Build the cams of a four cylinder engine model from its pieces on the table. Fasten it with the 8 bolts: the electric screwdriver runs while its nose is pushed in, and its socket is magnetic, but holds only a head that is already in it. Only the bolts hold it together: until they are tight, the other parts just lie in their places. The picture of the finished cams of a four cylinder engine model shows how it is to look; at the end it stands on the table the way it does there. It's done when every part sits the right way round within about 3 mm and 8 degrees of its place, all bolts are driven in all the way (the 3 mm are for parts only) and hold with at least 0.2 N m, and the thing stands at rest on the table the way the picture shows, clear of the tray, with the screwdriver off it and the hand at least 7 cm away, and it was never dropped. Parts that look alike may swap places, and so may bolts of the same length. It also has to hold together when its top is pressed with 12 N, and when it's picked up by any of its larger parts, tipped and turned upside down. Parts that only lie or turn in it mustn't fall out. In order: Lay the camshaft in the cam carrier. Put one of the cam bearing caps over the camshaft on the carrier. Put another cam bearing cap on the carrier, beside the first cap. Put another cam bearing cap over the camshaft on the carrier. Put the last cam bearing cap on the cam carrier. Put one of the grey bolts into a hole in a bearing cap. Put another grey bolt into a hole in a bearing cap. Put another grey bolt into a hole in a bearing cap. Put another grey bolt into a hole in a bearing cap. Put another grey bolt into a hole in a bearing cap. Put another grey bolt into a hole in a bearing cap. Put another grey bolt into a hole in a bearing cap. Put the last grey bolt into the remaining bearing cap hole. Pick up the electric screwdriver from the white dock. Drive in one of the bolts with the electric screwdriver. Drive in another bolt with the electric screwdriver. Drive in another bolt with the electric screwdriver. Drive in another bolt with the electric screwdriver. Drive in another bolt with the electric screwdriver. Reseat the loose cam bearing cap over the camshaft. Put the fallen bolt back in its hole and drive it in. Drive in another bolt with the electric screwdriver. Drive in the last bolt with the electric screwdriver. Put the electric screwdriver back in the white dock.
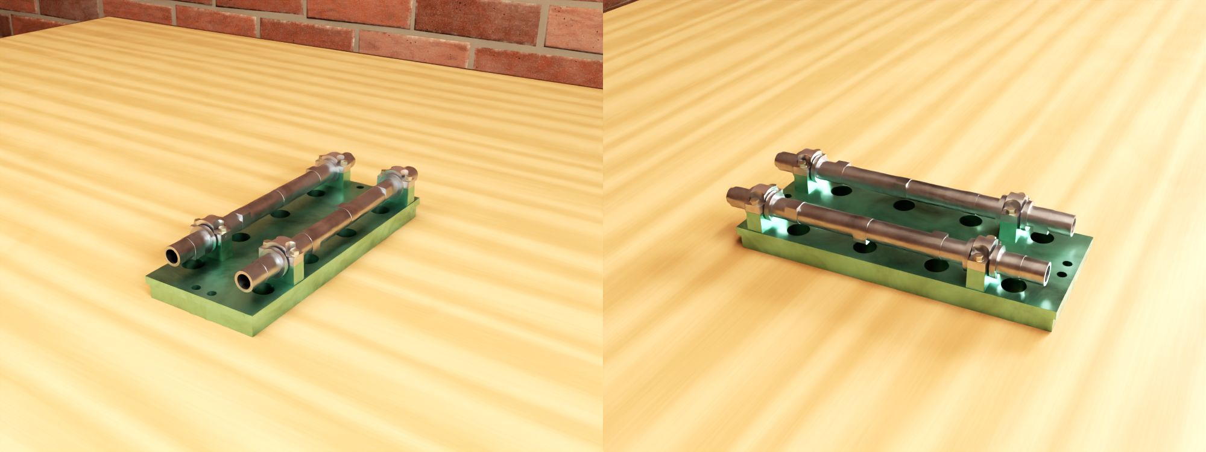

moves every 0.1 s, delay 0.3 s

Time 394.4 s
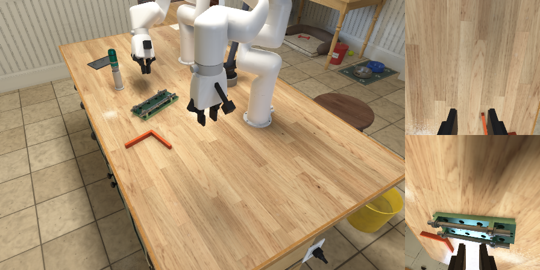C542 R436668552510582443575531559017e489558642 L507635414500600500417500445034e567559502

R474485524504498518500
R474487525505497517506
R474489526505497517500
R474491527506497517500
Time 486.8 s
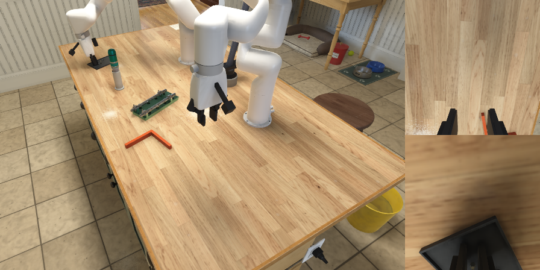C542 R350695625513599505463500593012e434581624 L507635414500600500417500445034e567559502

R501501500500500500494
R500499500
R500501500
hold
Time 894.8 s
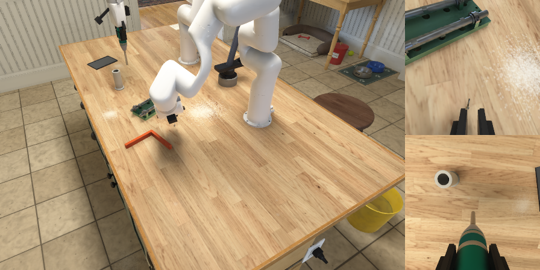C542 R406641586500600501444499583037e494559644 L474682478504578562596480519012e542564481

L500505502507508508500
L499507502506506506500
L500509503504504505500
L501508503502502503500
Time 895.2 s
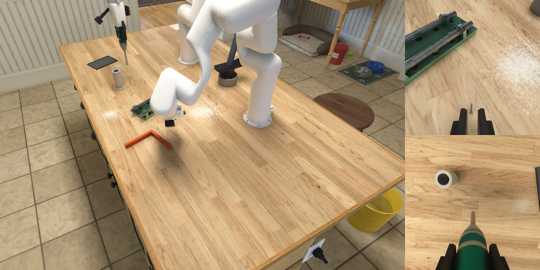C542 R406641586500600501444499583037e494559644 L473682478503570571600494502012e539566477

L500507503
L500505502
hold
hold
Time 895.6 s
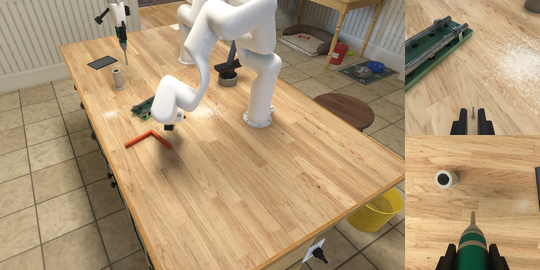C542 R406641586500600501444499583037e494559644 L474685479502567574600500497012e536568473

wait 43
L500500501
L500502502
L500504504
L501506505
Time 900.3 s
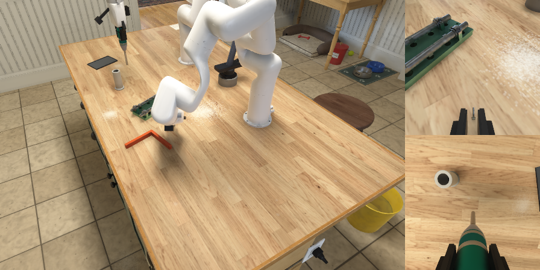C542 R406641586500600501444499583037e494559644 L474686479502567574600500497012e536568473

L501508506
L501510507
L501511506
L501511504
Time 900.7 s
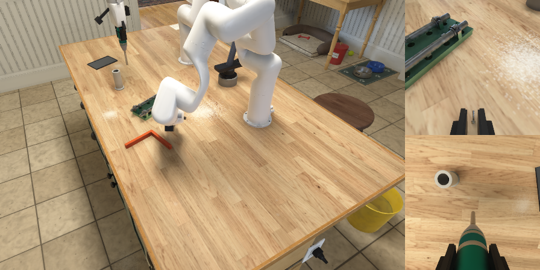C542 R406641586500600501444499583037e494559644 L474688481502567574600500497012e535569473

L501509502500499500500
L500507502
L500505500
L500503500
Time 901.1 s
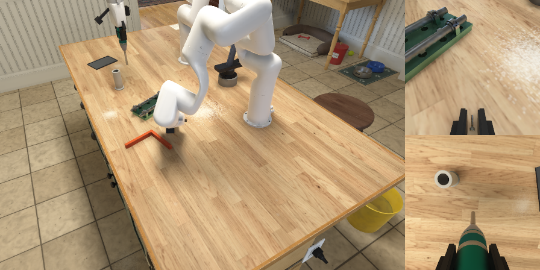C542 R406641586500600501444499583037e494559644 L474693483502567574600500497012e533570472

hold
L500501500
L500501500500500500489
hold
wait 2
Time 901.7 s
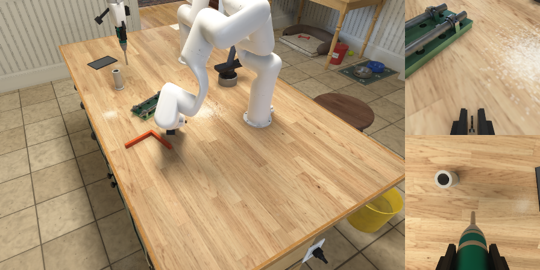C542 R406641586500600501444499583037e494559644 L474695484502567575600500498012e532571471

hold
hold
hold
hold
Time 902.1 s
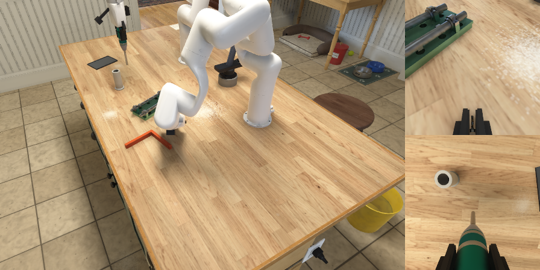C542 R406641586500600501444499583037e494559644 L474695484502567575600500498007e532571471

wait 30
L500499500
L500497500
L500494501499499499500
L500492502499497497500
L499491503499495495500
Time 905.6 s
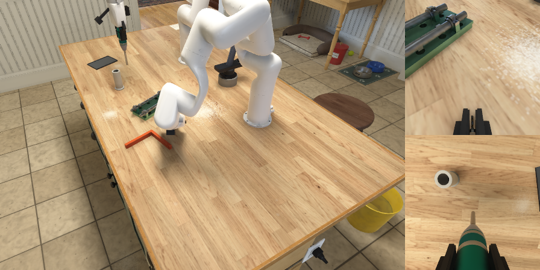C542 R406641586500600501444499583037e494559644 L474695484502567575600500498006e532571471

L500493504499493493500
L499494504498490490500
L500496505498488488500
L499497506498487489500
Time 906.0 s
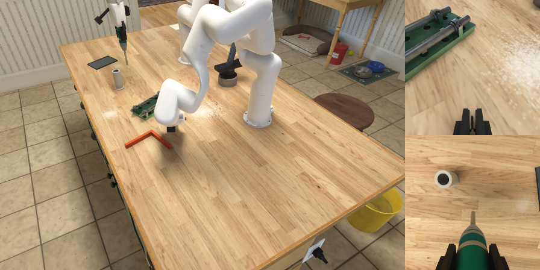C542 R406641586500600501444499583037e494559644 L474692484502568574600496502006e534569473

L499499507498487489500
L499498507497487488500
L500498507497487488500
L499498507497486488500
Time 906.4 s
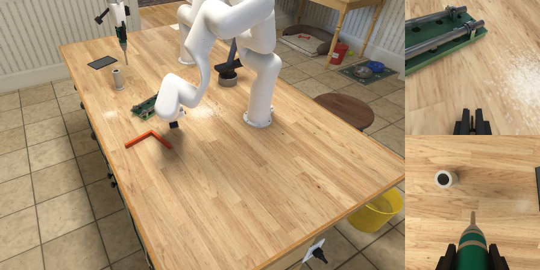C542 R406641586500600501444499583037e494559644 L474690487500570572596480519006e536567476

L499498506498486489500
L499498507498486489500
L499497506498486489500
L499498507499486489500
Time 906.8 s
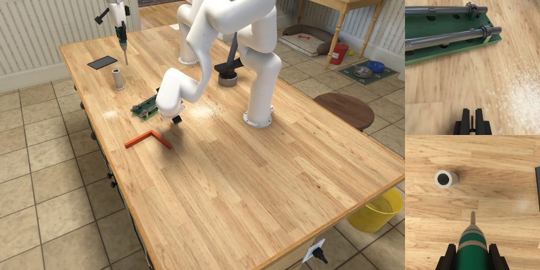C542 R406641586500600501444499583037e494559644 L474689489499572569587466537006e538565480

L499498507499486489500
L499498506498486489500
L500498507498485490500
L500498507499485490500
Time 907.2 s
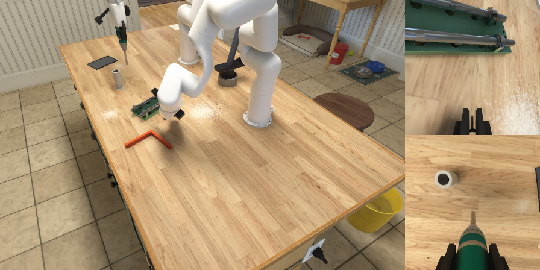C542 R406641586500600501444499583037e494559644 L473688493497575566567452557006e540564483

L498498506499485490500
L499498507499485490500
L499498507499485490500
L499498506499485490500
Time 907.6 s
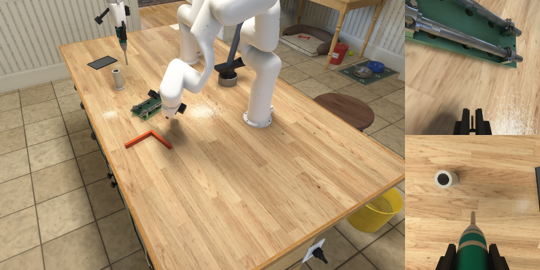C542 R406641586500600501444499583037e494559644 L473687495495577563544445571006e543562486

L500498507500485490500
L499497508499485491500
L499498507499484491500
L499498507500484491500
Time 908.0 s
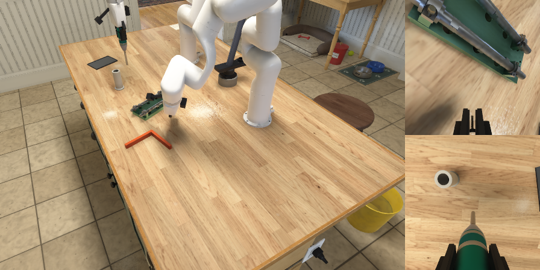C542 R406641586500600501444499583037e494559644 L473686498493579561517441579006e545562488

L500498507501484491500
L500498507501485491500
L499498506500485491500
L499498506500484491500
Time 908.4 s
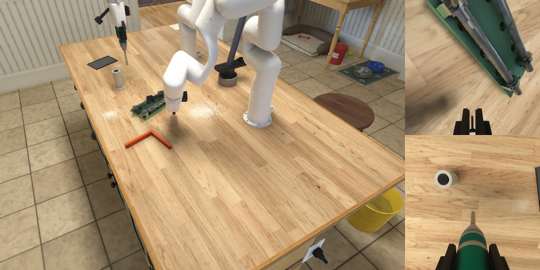C542 R406641586500600501444499583037e494559644 L472685501490581558489441580006e548561490

L499498508501484491500
L499498507501484492500
L499498506501484492500
L499498507501484492500
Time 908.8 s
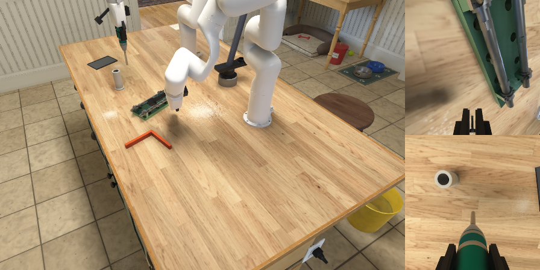C542 R406641586500600501444499583037e494559644 L472684504487582556462444574006e550560492

L499497507501484492500
L499497507502484492500
L500498506502484492500
L500498507502484492500
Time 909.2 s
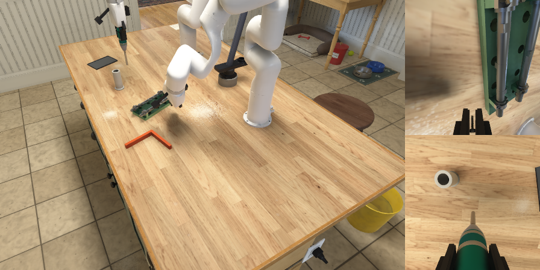C542 R406641586500600501444499583037e494559644 L472684507484583554439449560006e553559494

L498498507502484493500
L499498507502484493500
L500498507503484493500
L499498506503483493500
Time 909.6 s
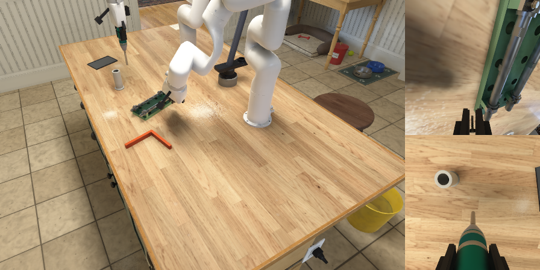C542 R406641586500600501444499583037e494559644 L471682510482584552420457541006e555559496

L499498506503483493500
L499497507503484493500
L499498507503484493500
L499498507504484493500
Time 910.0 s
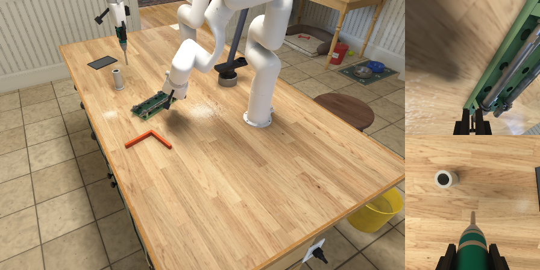C542 R406641586500600501444499583037e494559644 L471682513478584550408465518006e557559497

L499498506504484493500
L499498507504484493500
L499498508504483493500
L499498507504483494500
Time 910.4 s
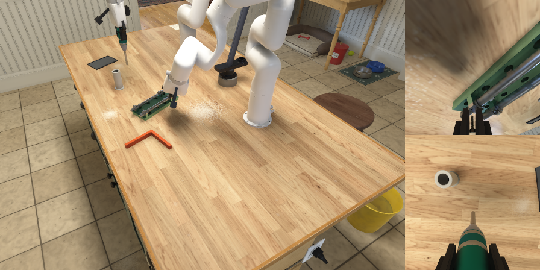C542 R406641586500600501444499583037e494559644 L471681516475584548403476492006e559559498

L499497507504484494500
L499499506505485494500
L499501506504486495500
L500505505503488496500
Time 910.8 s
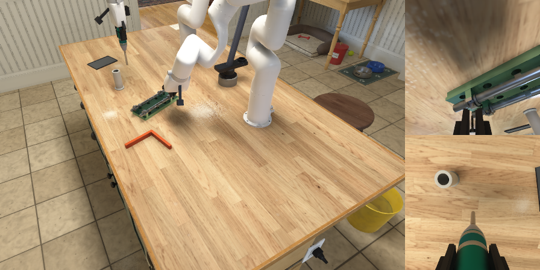C542 R406641586500600501444499583037e494559644 L470680519472584547407487467006e561559499

L500507504503491497500
L500510502502494498500
L499509502501497499500
L499507501
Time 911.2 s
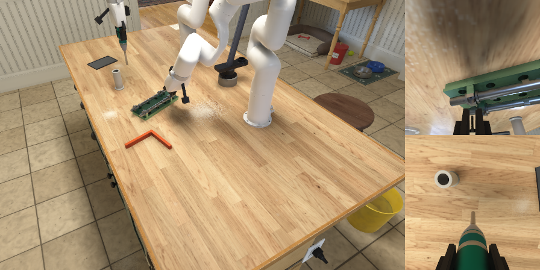C542 R406641586500600501444499583037e494559644 L470680522469583545415497447006e561559500

L500505500
hold
hold
hold
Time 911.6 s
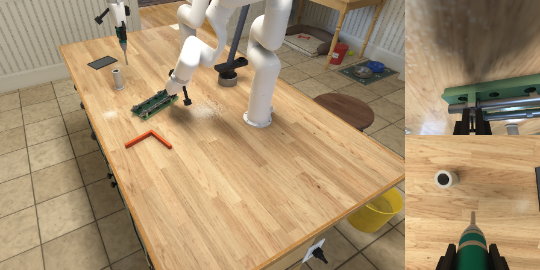C542 R406641586500600501444499583037e494559644 L470684523468583545418500442006e556559499

L500501499
hold
L500500500
hold
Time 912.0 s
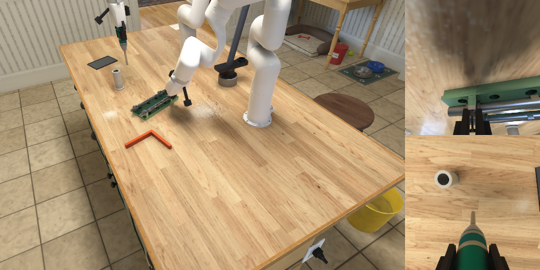C542 R406641586500600501444499583037e494559644 L470685523468583545418500442006e556559499

hold
hold
hold
hold
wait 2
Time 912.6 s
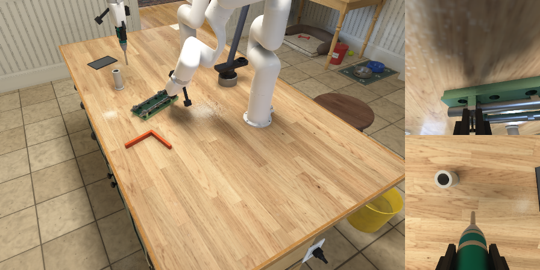C542 R406641586500600501444499583037e494559644 L470685523468583545418500442006e555559499

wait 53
L499501501
L499502501
L499504501
L500504501
L500505500
L500504500
L500503500
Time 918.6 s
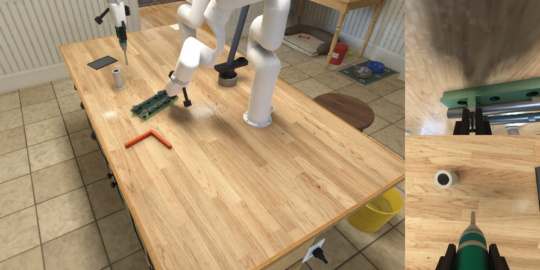C542 R406641586500600501444499583037e494559644 L470686523468583545418500442006e554559499

hold
L500501499
L501501499
hold
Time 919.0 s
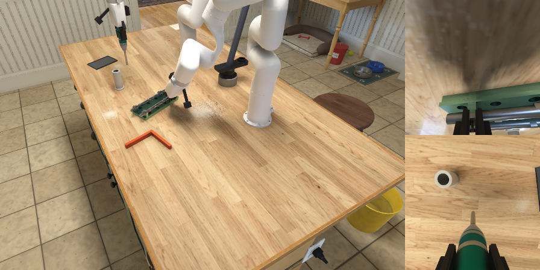C542 R406641586500600501444499583037e494559644 L470687523468583545418500442006e552560498

L501502500
hold
L501502501
L500502501
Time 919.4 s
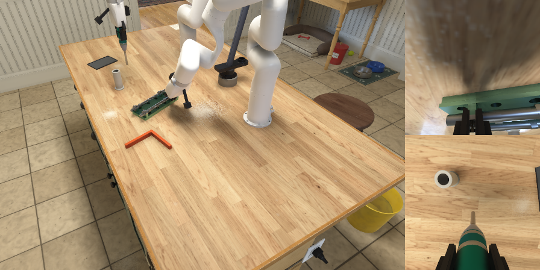C542 R406641586500600501444499583037e494559644 L470688523468583545418500442006e552560498

L500502501
hold
L500502500
L500501500
